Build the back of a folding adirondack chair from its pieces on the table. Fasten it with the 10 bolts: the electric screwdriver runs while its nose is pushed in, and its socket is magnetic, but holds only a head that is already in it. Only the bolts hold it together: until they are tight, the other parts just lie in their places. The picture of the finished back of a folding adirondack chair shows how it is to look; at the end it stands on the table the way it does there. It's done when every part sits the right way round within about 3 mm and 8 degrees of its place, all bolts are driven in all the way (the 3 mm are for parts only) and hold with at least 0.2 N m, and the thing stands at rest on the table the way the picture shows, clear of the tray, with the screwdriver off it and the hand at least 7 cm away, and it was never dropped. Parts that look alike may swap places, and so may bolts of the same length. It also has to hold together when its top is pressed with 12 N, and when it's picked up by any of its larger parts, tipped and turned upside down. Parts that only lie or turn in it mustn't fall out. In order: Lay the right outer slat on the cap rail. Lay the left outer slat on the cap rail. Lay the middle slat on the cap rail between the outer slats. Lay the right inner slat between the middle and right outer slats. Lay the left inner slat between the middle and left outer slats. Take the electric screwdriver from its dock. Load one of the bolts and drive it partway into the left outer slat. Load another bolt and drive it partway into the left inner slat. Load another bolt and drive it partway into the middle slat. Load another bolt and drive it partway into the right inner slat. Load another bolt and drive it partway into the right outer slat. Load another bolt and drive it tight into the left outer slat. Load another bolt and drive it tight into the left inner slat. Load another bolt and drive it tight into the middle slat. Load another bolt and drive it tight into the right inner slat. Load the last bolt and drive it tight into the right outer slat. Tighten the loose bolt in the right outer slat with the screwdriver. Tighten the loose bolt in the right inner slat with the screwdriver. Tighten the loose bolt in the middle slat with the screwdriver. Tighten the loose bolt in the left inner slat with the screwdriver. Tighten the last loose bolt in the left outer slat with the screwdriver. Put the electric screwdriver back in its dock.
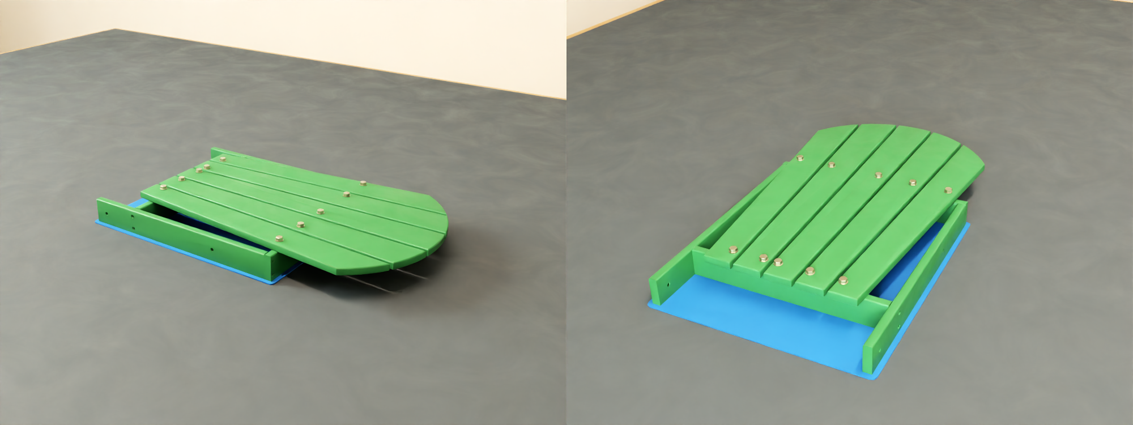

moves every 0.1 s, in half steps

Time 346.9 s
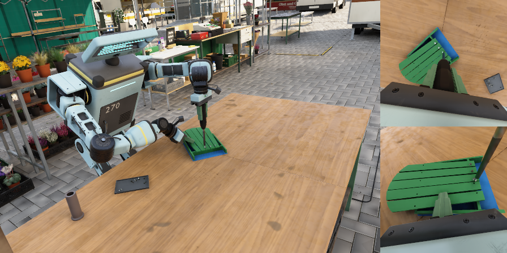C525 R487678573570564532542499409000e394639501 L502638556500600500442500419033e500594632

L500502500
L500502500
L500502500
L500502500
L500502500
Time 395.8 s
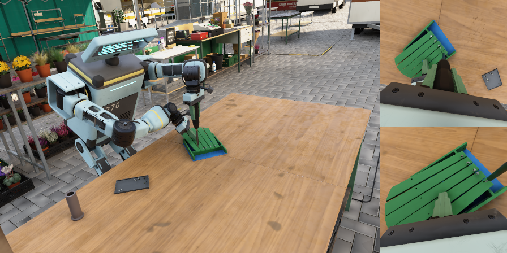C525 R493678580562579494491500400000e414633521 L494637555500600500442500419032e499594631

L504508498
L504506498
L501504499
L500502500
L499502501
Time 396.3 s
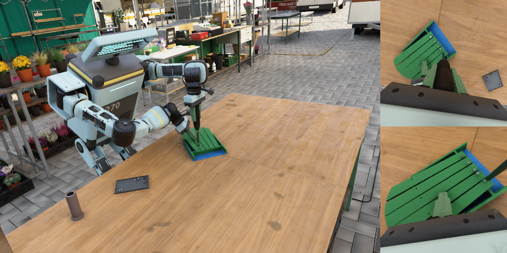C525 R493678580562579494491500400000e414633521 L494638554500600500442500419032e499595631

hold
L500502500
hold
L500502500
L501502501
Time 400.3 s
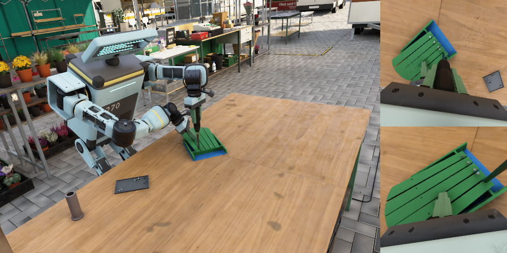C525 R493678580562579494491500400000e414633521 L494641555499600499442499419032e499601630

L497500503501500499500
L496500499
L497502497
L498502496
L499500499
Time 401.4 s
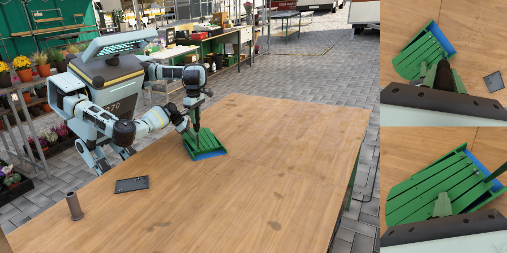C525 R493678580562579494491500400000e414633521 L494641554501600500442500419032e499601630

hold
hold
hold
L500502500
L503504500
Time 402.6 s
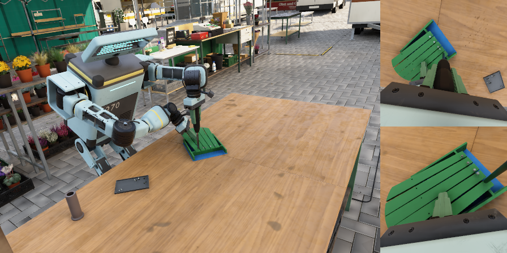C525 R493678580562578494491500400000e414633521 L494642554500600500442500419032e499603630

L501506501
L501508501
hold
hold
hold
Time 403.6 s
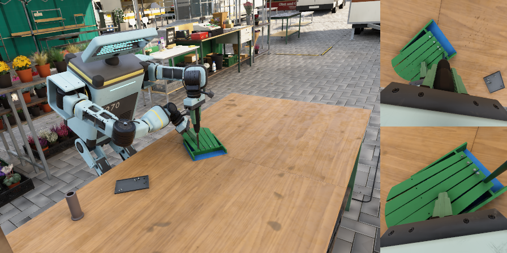C525 R493678580562578494491500400000e414633521 L494642554500600500442500419032e499603630

hold
hold
hold
hold
hold
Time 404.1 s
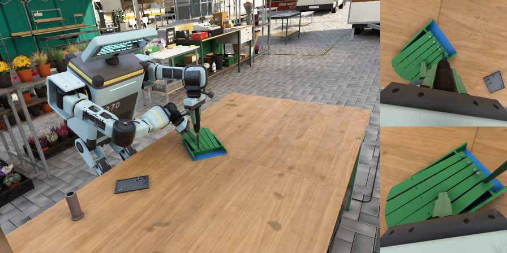C525 R493678580562578494491500400000e414633521 L494642554500600500442500419032e499603630

hold
hold
hold
hold
hold
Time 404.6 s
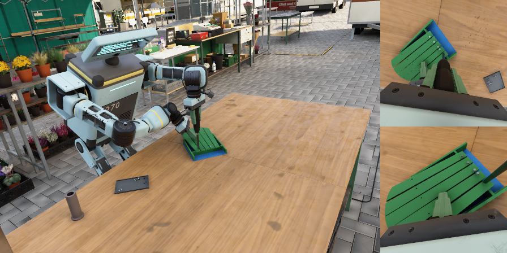C525 R493678580562578494491500400000e414633521 L494642554500600500442500419032e499603630

hold
hold
hold
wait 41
L500504500
L500500500
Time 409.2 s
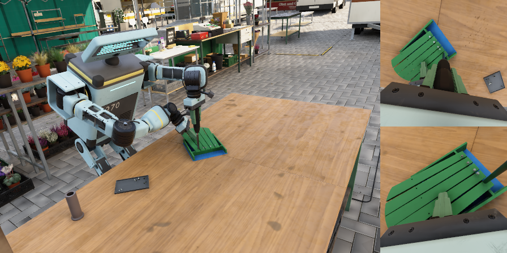C525 R493678580562578494491500400000e414633521 L494642554500600500442500419032e499603630

R499500499 L501494501e501486501
R499494499 L506488503
R497484497501502501500 L519480506499500504500
R493476493506506503500 L532474513496500507500
R481476480510512507500 L545472522492500515500
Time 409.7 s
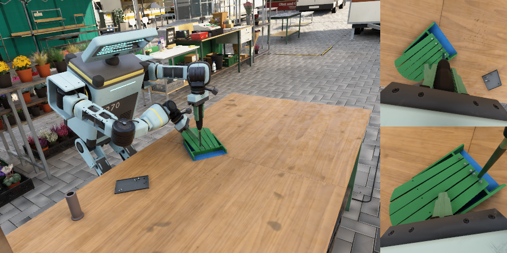C525 R491674579560580495488503401000e414632520 L499638556495600498442495419032e500601632

R466482463516520509514 L551470530487500523500
R449492446523532513509 L541466538482500529500
R437502435526540516500 L517464540480500534500
R433504428526542519500e449518446 L481462539480500534500
R431504427526544519500 L449466532482500532500e508516556
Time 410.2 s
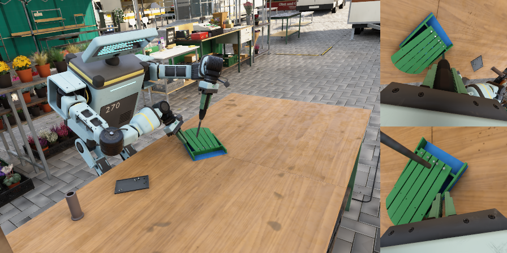C525 R476673562547588496455520413008e403635507 L502629566467593481448465422032e503603646

R431504427525546520500 L433472526486500528500
R431504427522548520500 L434478519490500520500
R433502428519548520500 L450486511494500513500
R431504427519548520500 L468492506
R433504425517550520500e439502463 L487496502500502503500
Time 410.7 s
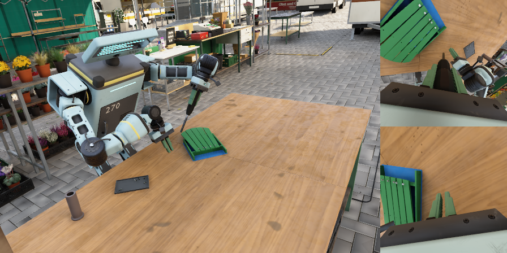C525 R458674543529596498419523447008e387640496 L490625570455586475453453425032e503606655

R433502425515550522500
R433502425514550521500
R431504427511550521500
R434502430508550521500e444478463
R436506434507548520500e447468463
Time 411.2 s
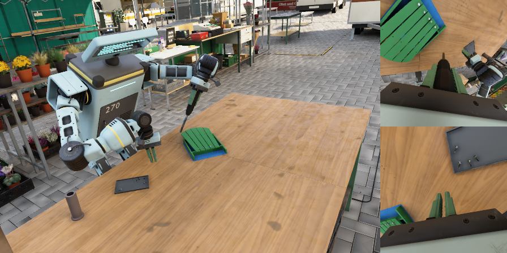C525 R439674523509600499401509493008e371638487 L490625570455586475453453425032e503606655

R443510440504542517500
R455518454504532514500
R473524470502520510500
R487526485500510506500
R496520496
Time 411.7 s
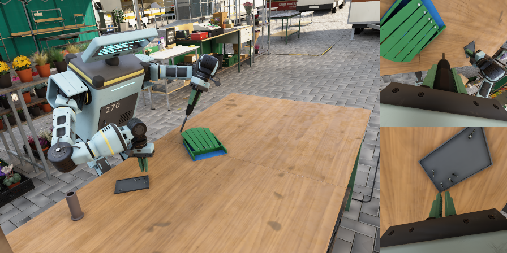C525 R431680514500600500401500514008e361637483 L490625570455586475453453425032e503606655

R499512499 L499498501499500501500
R500506500
L500498500
hold
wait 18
R500500500500500500505
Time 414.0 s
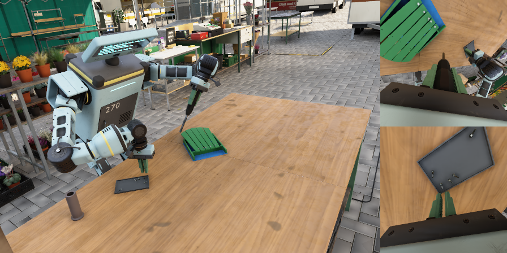C525 R431681514500600500401500514008e361637483 L490625570454585475453453425032e503606655

R498502496
R498504487500500500497
R498508479500498500500
R496510472
R496512472500498500500
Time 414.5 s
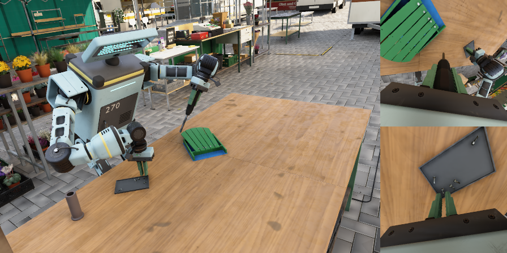C525 R430683510500600500401500513010e359637483 L490625570454585475453453425032e503606655

R498512479
R498514487
R500514494
R500512500
R501510501
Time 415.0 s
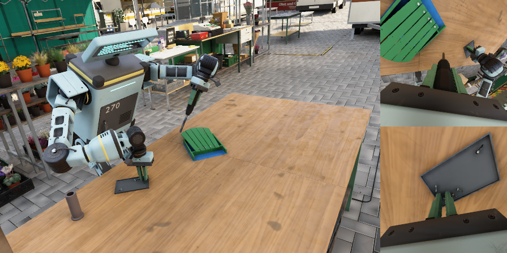C525 R430686506500600500401500513010e357637483 L490625570454585475453453425032e503606655

hold
hold
R499500501500500500490
hold
hold
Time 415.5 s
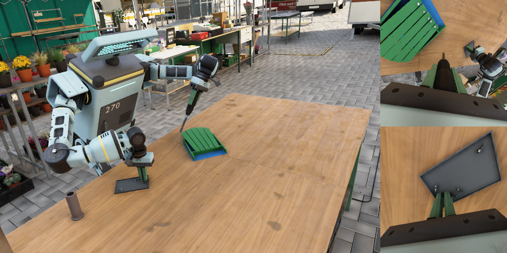C525 R430687507500600500401500513006e357637483 L490625570454585475453453425032e503606655

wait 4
R500500497
R498498496
R497498489
R496498486
R496500486
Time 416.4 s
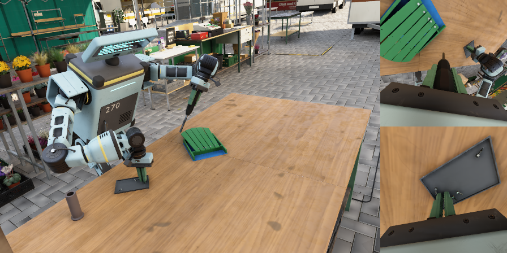C525 R430686505500600500401500513006e356637482 L490625570454585475453453425032e503606655

R497502492
R498502496
R500500500500500500514
R500500500500500500504
hold
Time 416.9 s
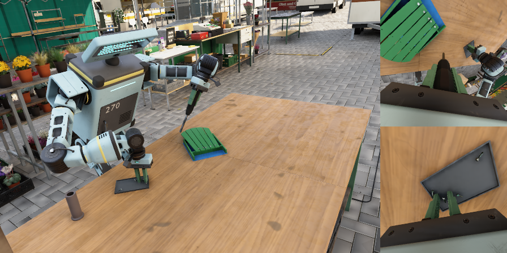C525 R429687503500600500401500513013e355636482 L490625570454585475453453425032e503606655

R500500503
R500500508
R502500515
R502498518
R501498517
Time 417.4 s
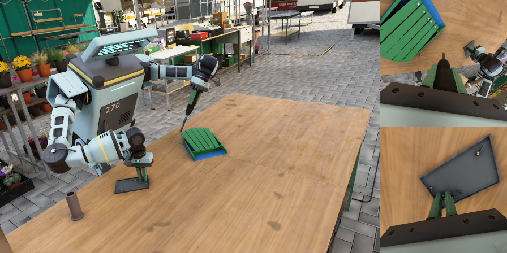C525 R430687506500600500401500512010e356637483 L490625570454585475453453425032e503606655

R501500514
R500502508
hold
hold
R500502500500500500490
hold
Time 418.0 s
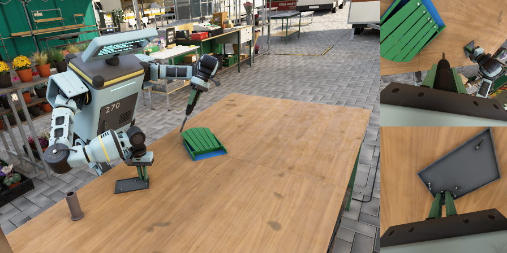C525 R430687508500600500401500512010e357638483 L490625570454585475453453425032e503606655

hold
hold
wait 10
R499500499
R499498499
R500492500
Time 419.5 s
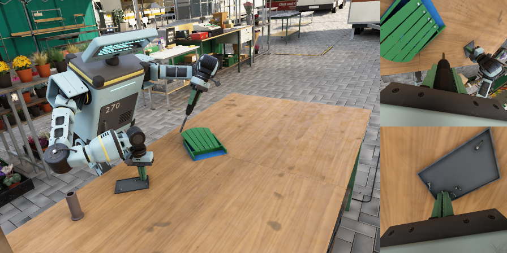C525 R430686508500600500401500512002e357638483 L490625570454585475453453425032e503606655

R500480500
R500472500
R500462500
R500456503501498499500
R505456507501492496500
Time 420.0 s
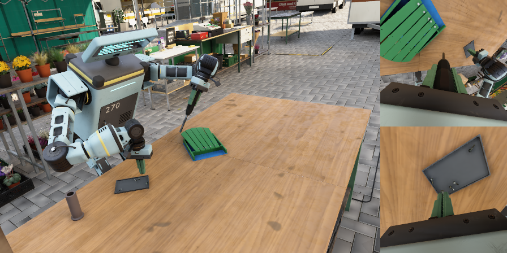C525 R430677508501600501401501511002e358635482 L490625570454585475453453425032e503606655

R509462514503482494500
R517472523504470490500
R524480530506458484500
R529488537506452481500e504494498
R530490541506448478500
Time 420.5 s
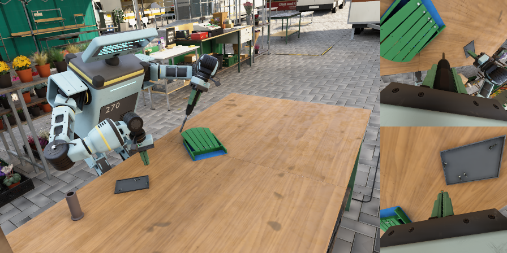C525 R436671516513599507404514477002e360633481 L490625570454585475453453425032e503606655

R530492541503446476500
R530492541500448476500
R530490541499448475500
R530490541497448473500
R530490541496450472500
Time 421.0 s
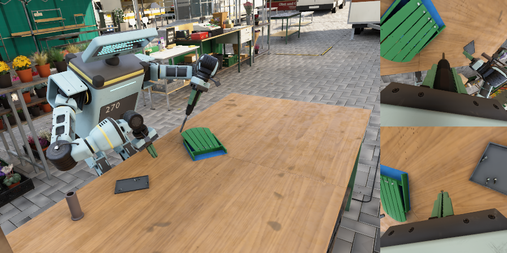C525 R444668527530594517433533434002e362634482 L490625570454585475453453425032e503606655

R529490543493450472500
R527490541492450471500
R529490540490452469500
R529488540490454469500
R530488541487454467500
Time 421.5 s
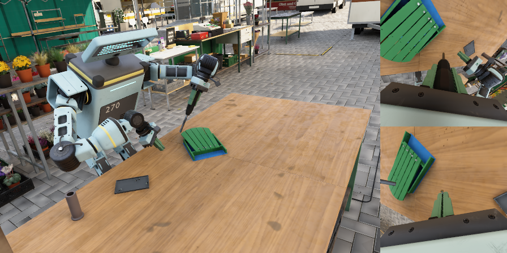C525 R451666537544586525474538411002e364636483 L490625570454585475453453425032e503606655

R529488543484454467500e510502504
R529488543483456465500
R529488540483458465500
R527490541481458464500
R527488541480460463500
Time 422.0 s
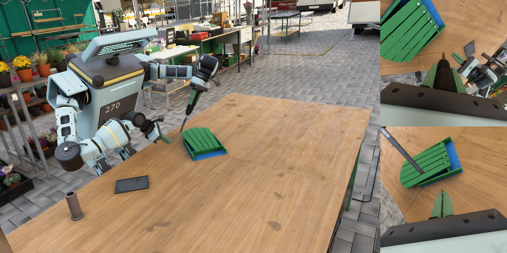C525 R460662550559573534528520406002e367637485 L490625570454585475453453425032e503606655

R529490540480464466500
R529494534483472471500
R528498528488480478500e523502507
R527502524491488486500
R523506516495494493500
